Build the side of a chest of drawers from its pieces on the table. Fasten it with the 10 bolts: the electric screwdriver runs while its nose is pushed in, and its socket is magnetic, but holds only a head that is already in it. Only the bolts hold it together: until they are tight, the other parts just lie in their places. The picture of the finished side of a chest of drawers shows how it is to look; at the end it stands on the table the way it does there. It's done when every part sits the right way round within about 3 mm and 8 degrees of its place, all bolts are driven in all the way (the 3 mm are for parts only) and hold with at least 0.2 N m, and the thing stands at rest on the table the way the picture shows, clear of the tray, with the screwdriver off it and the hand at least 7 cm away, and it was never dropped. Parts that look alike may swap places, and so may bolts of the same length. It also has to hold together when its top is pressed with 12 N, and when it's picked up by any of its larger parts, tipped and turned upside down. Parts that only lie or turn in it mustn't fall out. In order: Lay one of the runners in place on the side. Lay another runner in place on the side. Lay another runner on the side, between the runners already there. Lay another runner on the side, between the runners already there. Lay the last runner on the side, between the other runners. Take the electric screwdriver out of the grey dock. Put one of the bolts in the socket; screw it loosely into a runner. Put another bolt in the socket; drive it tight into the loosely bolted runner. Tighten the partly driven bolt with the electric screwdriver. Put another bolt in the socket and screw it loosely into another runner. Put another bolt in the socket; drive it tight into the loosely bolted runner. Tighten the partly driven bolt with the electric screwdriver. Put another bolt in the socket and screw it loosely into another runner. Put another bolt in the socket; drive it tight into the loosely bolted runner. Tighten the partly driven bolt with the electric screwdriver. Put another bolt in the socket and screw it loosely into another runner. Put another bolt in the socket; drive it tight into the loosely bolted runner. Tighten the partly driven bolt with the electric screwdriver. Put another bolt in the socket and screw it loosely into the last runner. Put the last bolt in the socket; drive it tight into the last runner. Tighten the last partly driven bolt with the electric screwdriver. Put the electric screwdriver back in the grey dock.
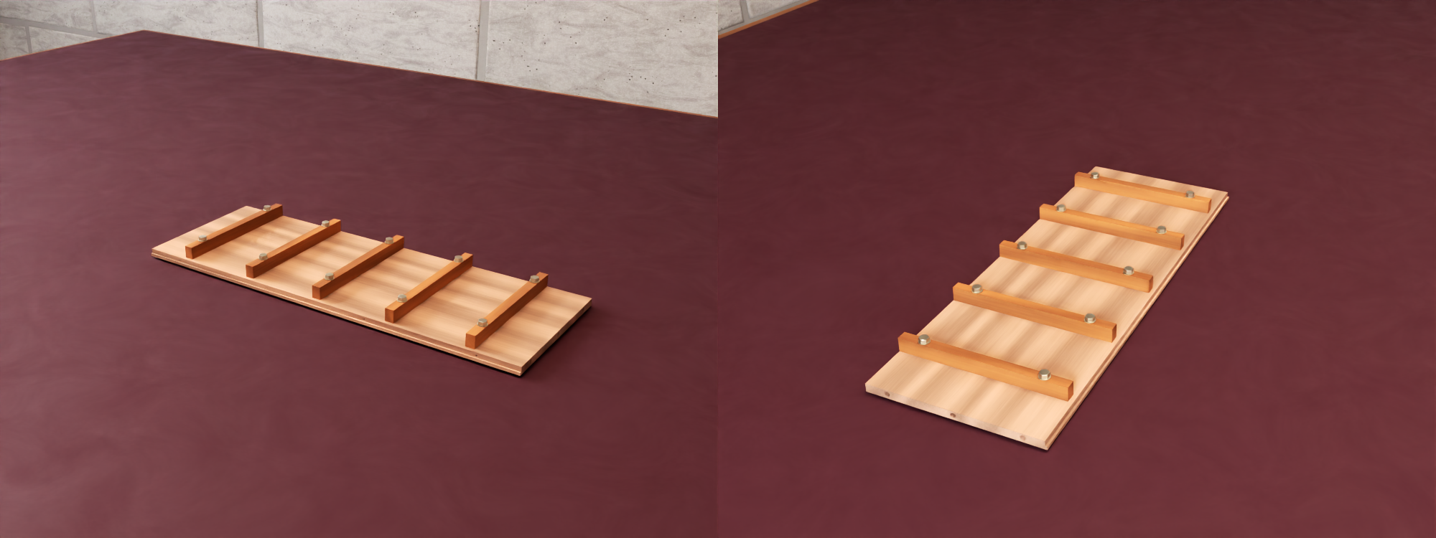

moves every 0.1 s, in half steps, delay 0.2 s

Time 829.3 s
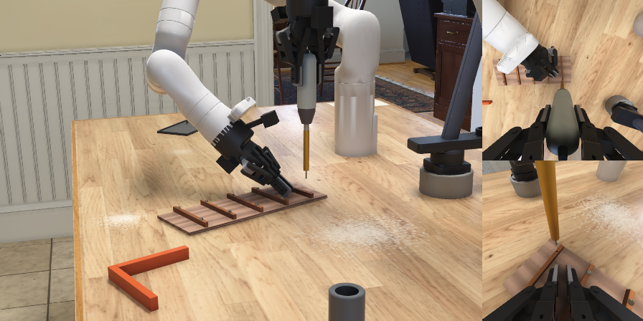C515 R515606584571567478470500405010e476485640 L525553583500600499584500555036e565442522

L500510500
hold
L500500500
hold
hold
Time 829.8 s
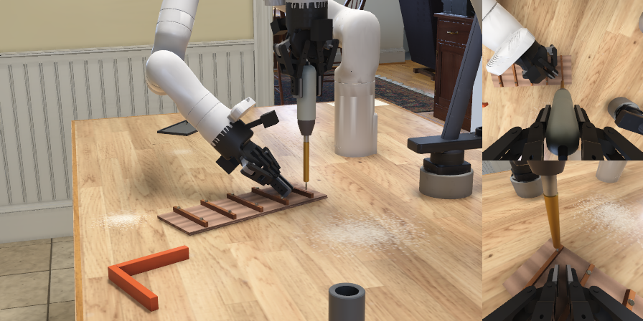C515 R515606584571566478470500405010e475486641 L525557583500600500584500555036e564442524

hold
hold
hold
hold
hold
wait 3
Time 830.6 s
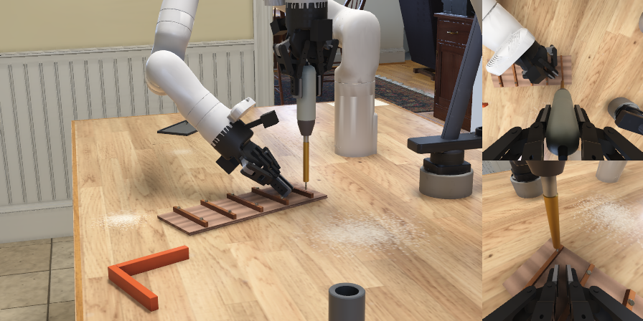C515 R515606584571566478470500405010e475486641 L525557583500600500584500555036e564442524

hold
hold
hold
hold
hold
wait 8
